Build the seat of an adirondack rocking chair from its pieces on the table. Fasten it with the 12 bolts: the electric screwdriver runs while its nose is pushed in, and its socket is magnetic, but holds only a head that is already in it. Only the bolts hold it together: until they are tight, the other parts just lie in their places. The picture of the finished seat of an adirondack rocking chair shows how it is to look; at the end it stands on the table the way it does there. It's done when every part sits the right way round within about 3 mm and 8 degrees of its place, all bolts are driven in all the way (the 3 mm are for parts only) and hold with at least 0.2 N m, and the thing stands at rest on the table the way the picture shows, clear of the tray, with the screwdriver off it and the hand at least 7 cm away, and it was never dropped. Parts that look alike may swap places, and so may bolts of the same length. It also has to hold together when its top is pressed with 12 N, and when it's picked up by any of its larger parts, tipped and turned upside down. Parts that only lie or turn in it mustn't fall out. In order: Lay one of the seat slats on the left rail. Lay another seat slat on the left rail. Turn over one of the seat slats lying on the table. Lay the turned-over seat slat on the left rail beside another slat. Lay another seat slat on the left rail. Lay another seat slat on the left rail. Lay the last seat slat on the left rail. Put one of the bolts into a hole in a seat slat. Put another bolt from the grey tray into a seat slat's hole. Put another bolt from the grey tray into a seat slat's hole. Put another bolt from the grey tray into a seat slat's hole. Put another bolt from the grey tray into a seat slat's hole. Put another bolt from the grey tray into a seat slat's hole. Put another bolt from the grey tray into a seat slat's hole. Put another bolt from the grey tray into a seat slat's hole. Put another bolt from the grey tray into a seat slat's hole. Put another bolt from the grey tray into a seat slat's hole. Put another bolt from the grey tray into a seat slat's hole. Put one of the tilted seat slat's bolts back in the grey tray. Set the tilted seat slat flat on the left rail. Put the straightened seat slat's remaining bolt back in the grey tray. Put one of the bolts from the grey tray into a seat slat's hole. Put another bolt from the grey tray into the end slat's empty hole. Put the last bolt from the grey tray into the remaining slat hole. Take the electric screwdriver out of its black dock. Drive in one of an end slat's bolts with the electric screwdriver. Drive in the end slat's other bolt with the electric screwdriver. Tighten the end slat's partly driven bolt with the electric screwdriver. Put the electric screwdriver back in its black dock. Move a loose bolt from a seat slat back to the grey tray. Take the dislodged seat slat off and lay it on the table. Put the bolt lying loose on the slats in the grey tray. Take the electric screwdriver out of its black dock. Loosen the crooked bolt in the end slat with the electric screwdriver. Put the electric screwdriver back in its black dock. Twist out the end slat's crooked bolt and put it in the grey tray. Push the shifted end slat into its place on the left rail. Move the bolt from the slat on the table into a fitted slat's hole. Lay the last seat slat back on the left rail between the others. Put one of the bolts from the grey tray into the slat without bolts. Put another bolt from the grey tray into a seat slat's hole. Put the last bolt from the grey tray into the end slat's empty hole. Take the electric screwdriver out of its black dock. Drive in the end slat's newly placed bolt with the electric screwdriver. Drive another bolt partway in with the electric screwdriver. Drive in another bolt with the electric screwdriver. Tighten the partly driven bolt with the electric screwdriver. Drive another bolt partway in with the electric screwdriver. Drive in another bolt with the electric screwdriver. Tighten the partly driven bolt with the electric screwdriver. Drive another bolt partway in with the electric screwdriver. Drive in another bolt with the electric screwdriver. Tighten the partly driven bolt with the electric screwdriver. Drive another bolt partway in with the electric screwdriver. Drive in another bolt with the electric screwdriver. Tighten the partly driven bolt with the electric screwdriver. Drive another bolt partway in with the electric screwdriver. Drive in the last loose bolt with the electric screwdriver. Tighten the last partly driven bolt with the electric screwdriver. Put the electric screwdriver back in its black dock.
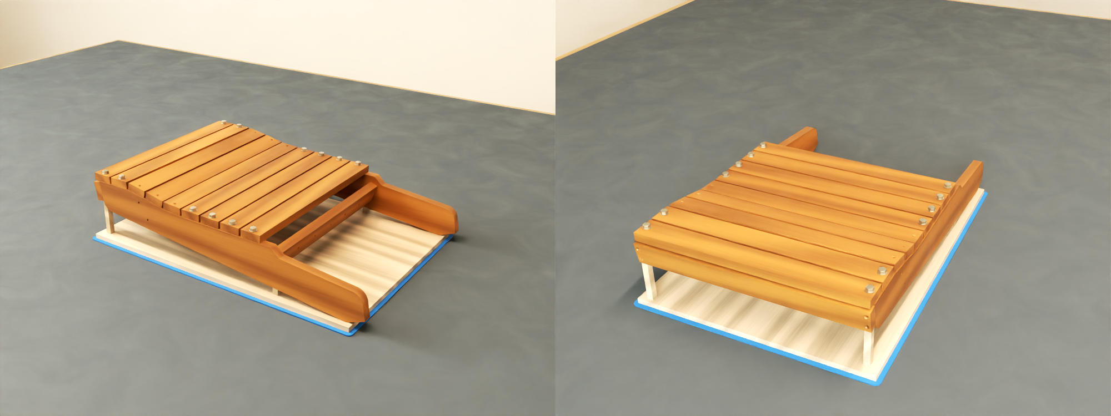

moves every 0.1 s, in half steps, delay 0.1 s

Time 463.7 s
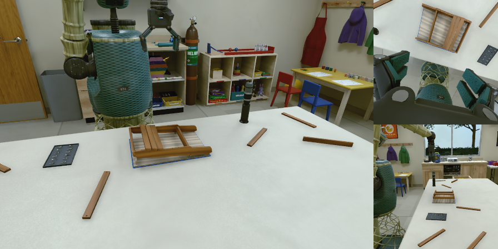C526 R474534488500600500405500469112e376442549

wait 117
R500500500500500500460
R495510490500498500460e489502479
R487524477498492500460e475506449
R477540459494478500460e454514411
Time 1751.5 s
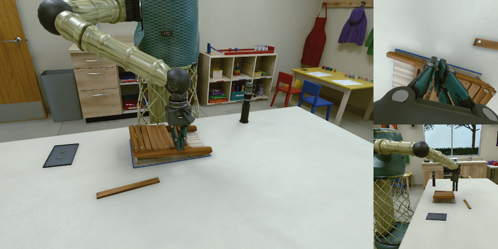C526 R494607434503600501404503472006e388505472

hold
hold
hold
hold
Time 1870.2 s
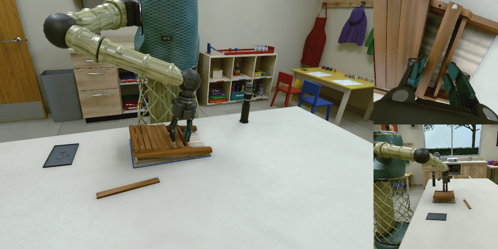C526 R494613461486599496595515527050e390516472

hold
hold
hold
hold
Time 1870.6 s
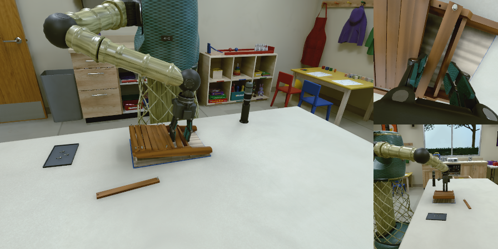C526 R494613461486599496595515527050e390516472

hold
hold
hold
hold
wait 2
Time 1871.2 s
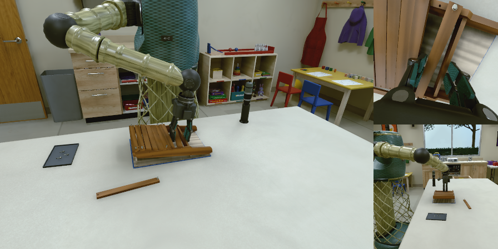C526 R494613461486599496595515527050e390516472

hold
hold
hold
hold
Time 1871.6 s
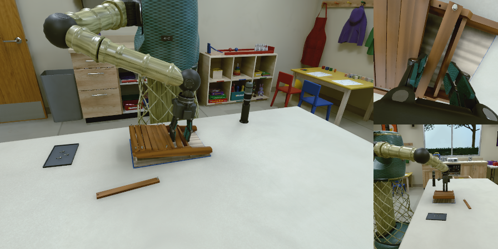C526 R494613461486599496595515527050e390516472

hold
hold
hold
hold
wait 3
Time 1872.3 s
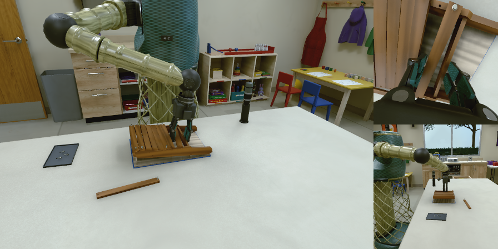C526 R494613461485599496595515527050e390516472

R504500502500498500490
hold
hold
hold
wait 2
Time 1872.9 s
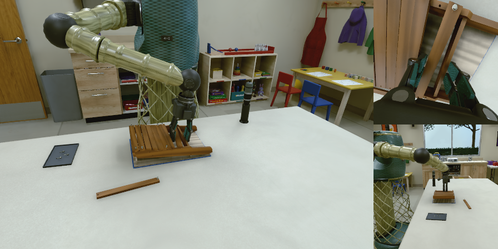C526 R494614461486599496595515527049e390516472

hold
hold
hold
hold
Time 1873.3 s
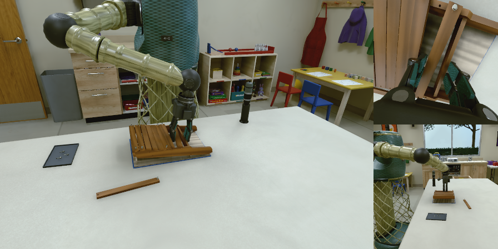C526 R494614461486599496595515527049e390516472

hold
hold
hold
hold
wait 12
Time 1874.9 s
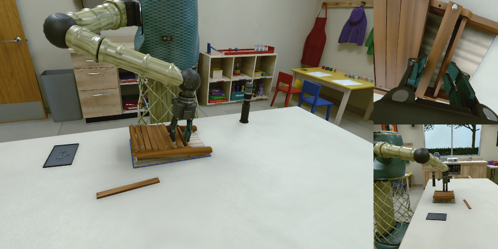C526 R494614461486599496595515527049e389516472

hold
hold
hold
hold
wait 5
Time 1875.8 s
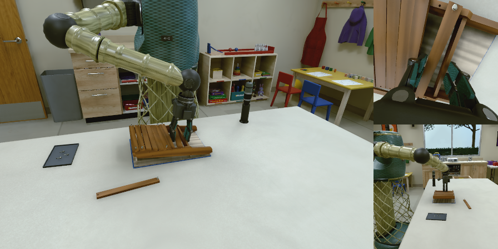C526 R494614461486599496595515527049e389516472

hold
hold
hold
hold
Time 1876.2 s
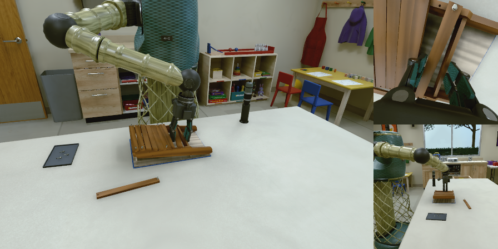C526 R494614461486599496595515527049e389516472

hold
hold
hold
hold
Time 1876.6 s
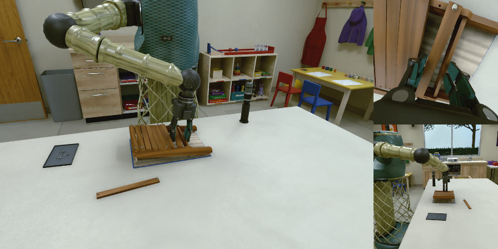C526 R494614461486599496595515527049e389516472

hold
hold
hold
hold
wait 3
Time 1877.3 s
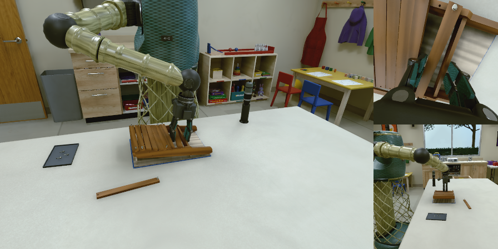C526 R494614461486599496595515527049e389516472

hold
hold
hold
hold
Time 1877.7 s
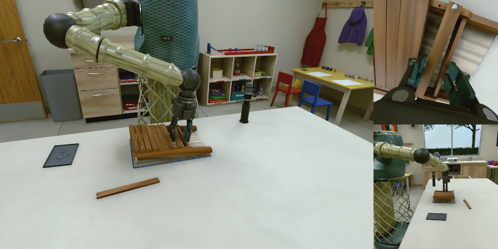C526 R494614461486599496595515527049e389516472

R506500502
hold
hold
hold
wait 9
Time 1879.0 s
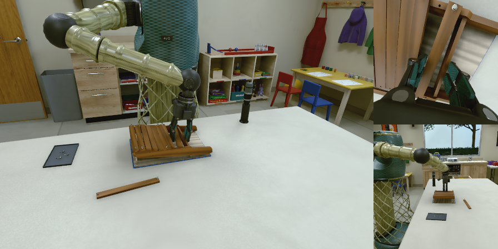C526 R494614461486599496595515527049e389516472

hold
hold
hold
hold
hold
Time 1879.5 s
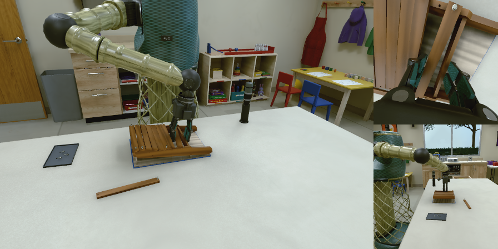C526 R494614461486599496595515527049e389516472

hold
hold
hold
hold
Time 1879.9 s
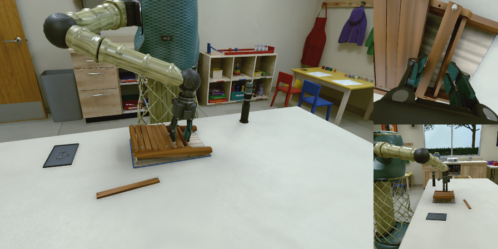C526 R494614461486599496595515527049e390516472

hold
hold
hold
hold
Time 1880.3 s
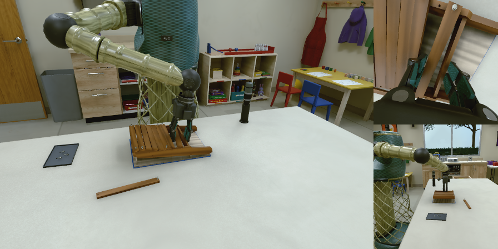C526 R494614461486599496595515527049e390516472

hold
hold
hold
hold
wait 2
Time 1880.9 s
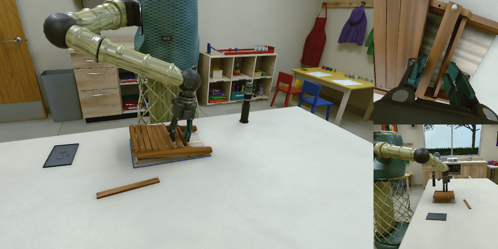C526 R494614461486599496595515527050e390516472

R504500502
hold
hold
hold
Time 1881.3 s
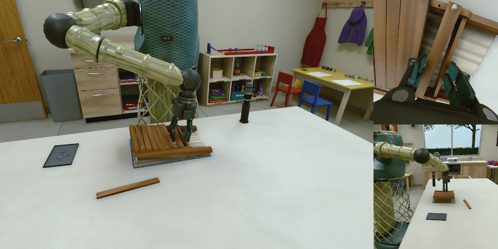C526 R494614461486599496595515527049e390516472

hold
hold
hold
hold
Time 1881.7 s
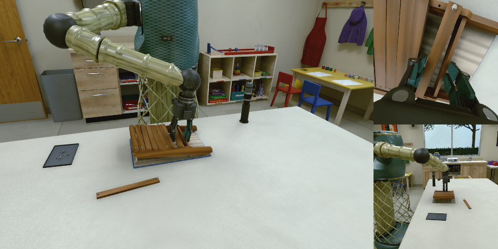C526 R494614461486599496595515527049e390516472

hold
hold
hold
hold
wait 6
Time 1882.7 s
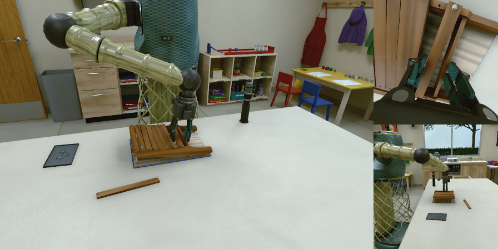C526 R494614461486599496595515527049e390516472

R506500502500498502500
hold
R508502503498498504500
hold
hold
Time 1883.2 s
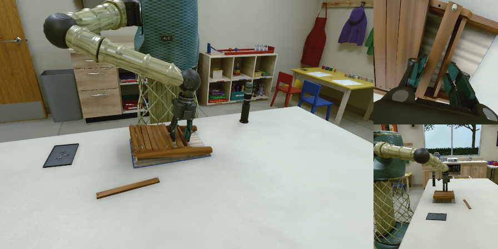C526 R494614461486599496595515527049e390516472

R508502503500498502500e510508499
R508502503
hold
hold
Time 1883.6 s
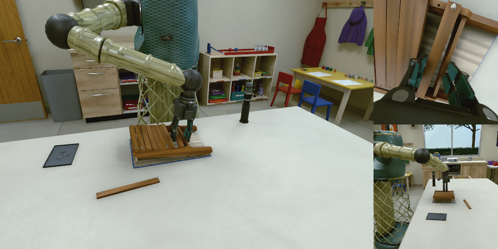C526 R495614461484599495595517527046e391517472

R506502504500498502504
hold
R504502504502500500500
hold
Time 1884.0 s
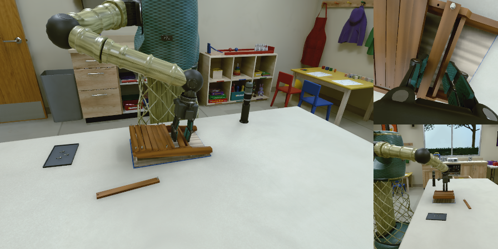C526 R495614461483598495594518528044e392516472

hold
hold
hold
hold
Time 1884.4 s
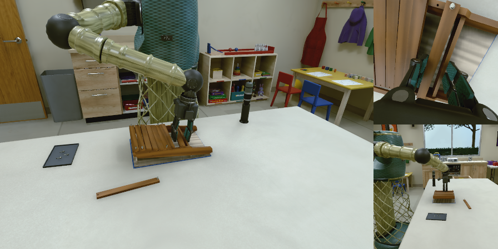C526 R495614461483598495595518527044e392517472

hold
hold
hold
hold
hold
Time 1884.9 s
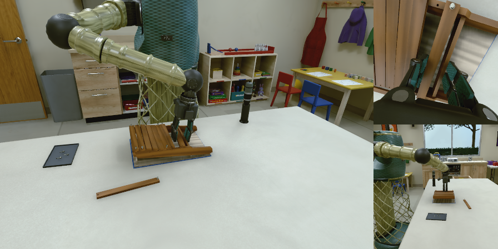C526 R495614461483598495595518527044e392517472

hold
hold
R504500502
hold
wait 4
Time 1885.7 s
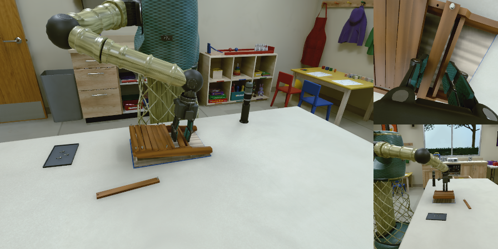C526 R495614461483598495595518527044e392517472

hold
hold
hold
hold
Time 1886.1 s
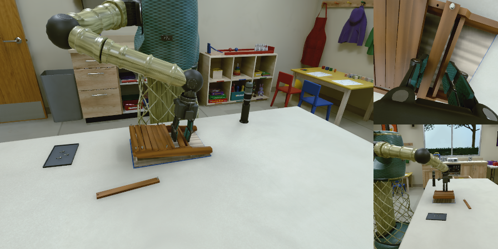C526 R495614461483598495595518527044e392517472

hold
hold
hold
hold
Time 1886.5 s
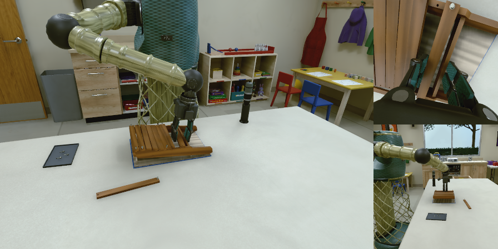C526 R495614461483598495595518527044e392517472

hold
hold
hold
hold
hold
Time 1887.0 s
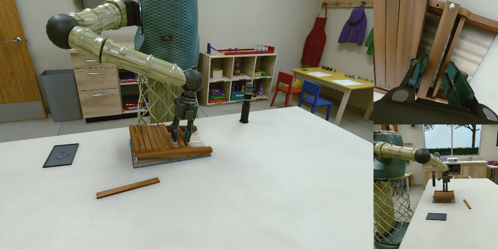C526 R495614461483598495595518527044e392517472

hold
hold
hold
hold
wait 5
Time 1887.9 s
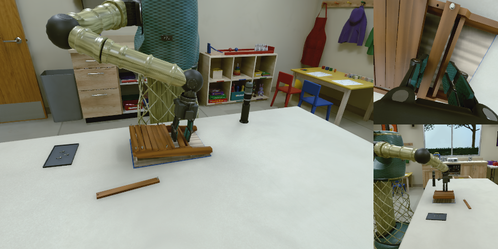C526 R495614461483598496595518527044e392517472

hold
hold
hold
hold
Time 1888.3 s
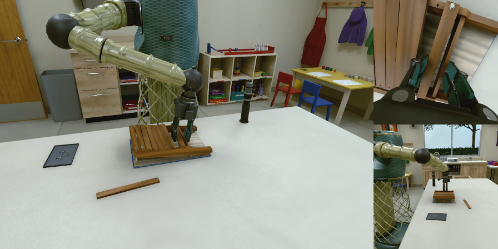C526 R495614461483598496595518527044e392517472

hold
R504500502500498500490
hold
R506502504500498500504
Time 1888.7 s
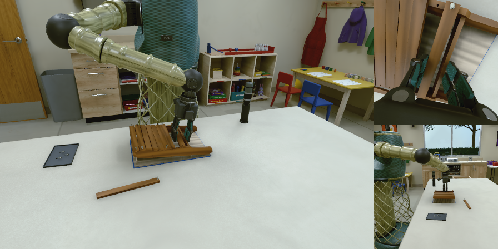C526 R495614461483598495595518527043e392517472

hold
hold
hold
hold
hold
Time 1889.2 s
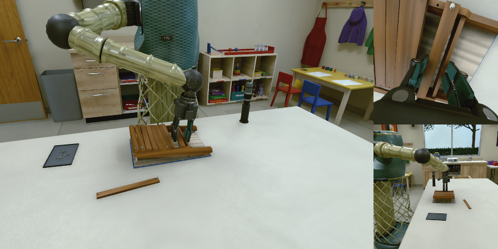C526 R495614461483598495595518527043e392517472

hold
hold
hold
hold
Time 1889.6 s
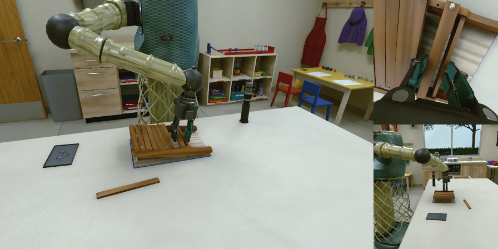C526 R495614461483598495595518527043e392517472

hold
hold
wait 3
R506502504500498500490
R506502502500498500504
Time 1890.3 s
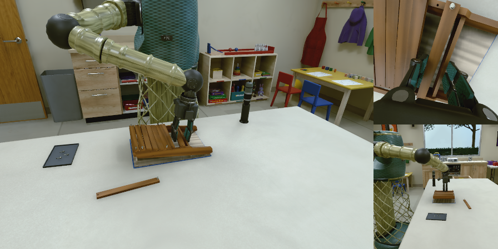C526 R495614461483598495595518527043e392517472

hold
hold
hold
hold
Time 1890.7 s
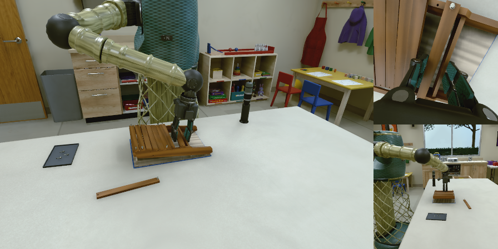C526 R495614461483598495595518527043e392517472

hold
hold
hold
hold
hold
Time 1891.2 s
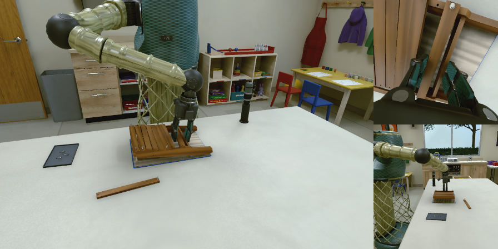C526 R495614461483598495595518527043e392517472

hold
hold
hold
hold
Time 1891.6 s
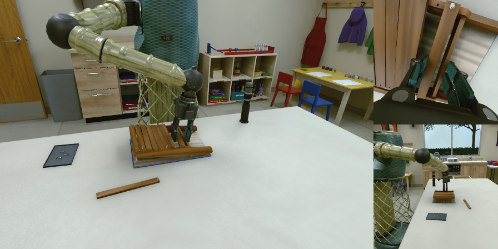C526 R495614461483598495595518527043e392517472

hold
hold
hold
hold
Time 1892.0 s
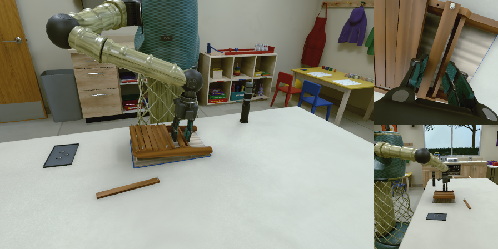C526 R495614461483598495595518527043e392517472

hold
hold
hold
hold
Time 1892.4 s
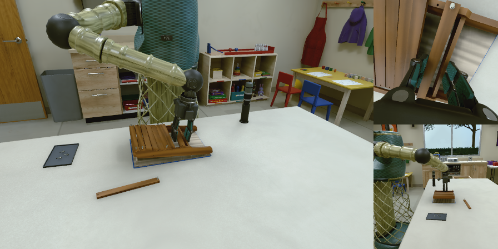C526 R495614461483598495595518527043e392517472

hold
hold
R504500502502498500490
R504500502502498500504
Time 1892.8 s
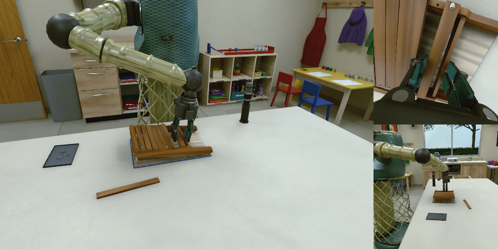C526 R495614461483598495595518527043e392517472

hold
hold
hold
hold
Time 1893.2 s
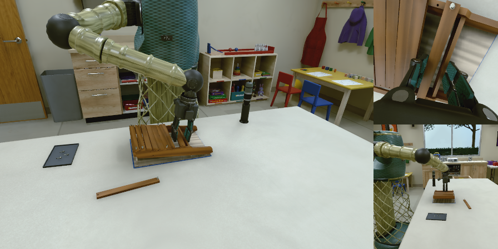C526 R495614461483598495595518527043e392517472

hold
hold
hold
hold
R506502504
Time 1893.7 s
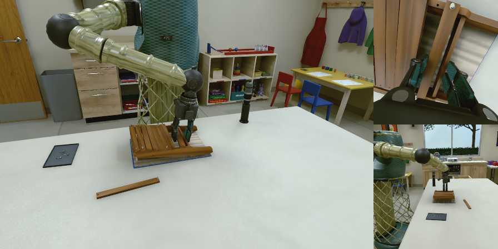C526 R495614461483598495595518527043e392517472

hold
hold
hold
hold
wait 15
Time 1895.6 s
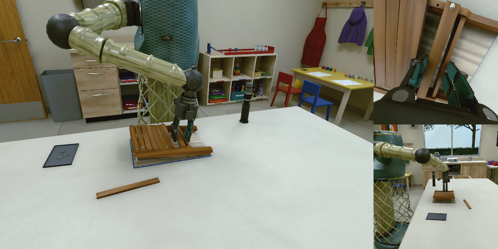C526 R495614461483598495595518527043e392517472

hold
hold
hold
hold
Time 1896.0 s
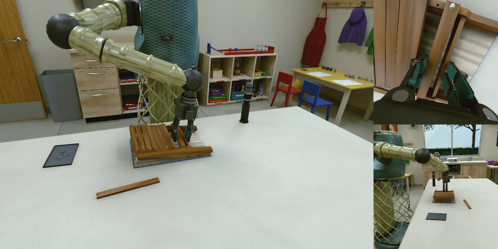C526 R495614461483598495594518527043e392517472

hold
hold
hold
hold
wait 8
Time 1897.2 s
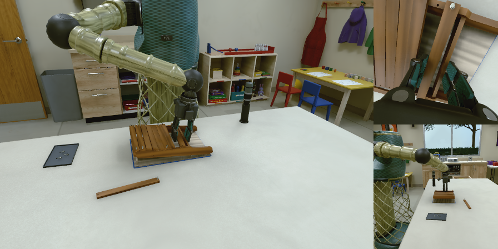C526 R495614461483598495594518527043e392517472

hold
hold
hold
hold
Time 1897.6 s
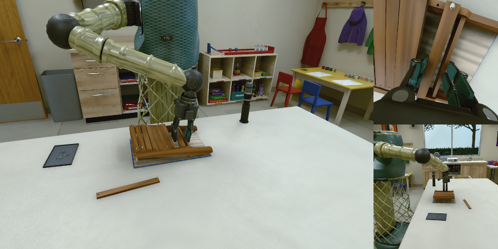C526 R495614461483598495594518527043e392517472

hold
hold
hold
hold
